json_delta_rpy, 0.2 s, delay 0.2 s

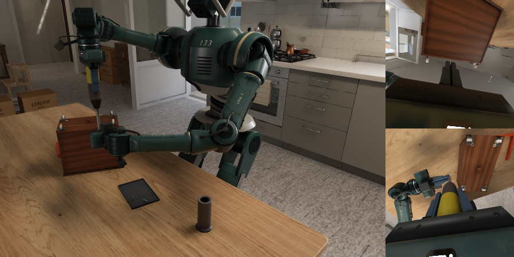R 498 -77 348, 0 0 -100, -17 -99 0, 37. L 499 -67 187, -17 -97 -19, 98 -17 0, 2. Base. Camera 881 823 577, -62 -68 -38, -74 67 1

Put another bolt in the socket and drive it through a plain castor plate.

{"right": {"grip": 0.01}, "left": {"grip": 0.00}}
